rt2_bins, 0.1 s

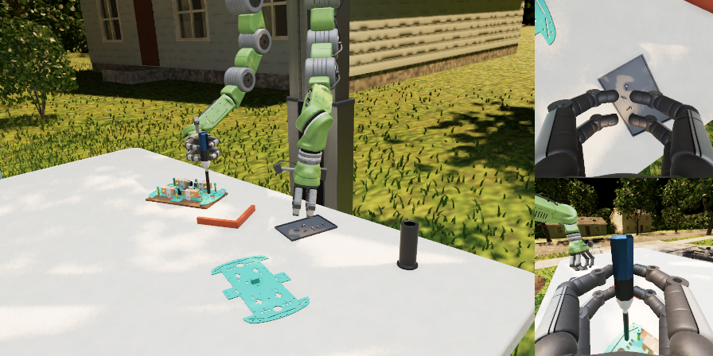R 505 72 171, 44 90 0, 90 -44 -2, 21, tips 18 -19 145, 18 18 144, -18 19 145, -18 -18 144. L 465 453 57, 11 -11 -99, -70 -72 0, 13, tips 18 14 130, 18 -14 130, -18 -14 130, -18 14 130. Base. Camera 1251 1223 550, -62 -71 -33, -74 67 -5

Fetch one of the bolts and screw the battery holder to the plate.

0 128 128 131 128 128 128 243 128 128 128 128 128 128 128 128 128 128 128 128 128 128 128 128 128 128 230 128 128 128 128 128 128 128 128 128 128 128 128 128 128 128
